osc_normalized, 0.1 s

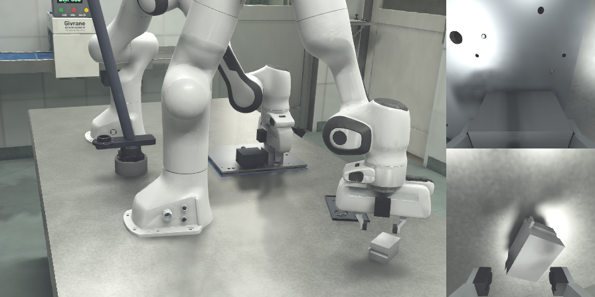R 421 -664 68, 3 -5 -100, 79 -61 5, 56. L 444 -90 45, 0 0 -100, -8 -100 0, 66. Camera -304 -1487 591, 36 88 -32, 93 -37 3

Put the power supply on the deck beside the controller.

[0.013, -0.026, -0.027, 0.027, 0.012, -0.179, -0.40, 0.000, 0.000, -0.003, 0.000, 0.000, 0.000, -0.39]
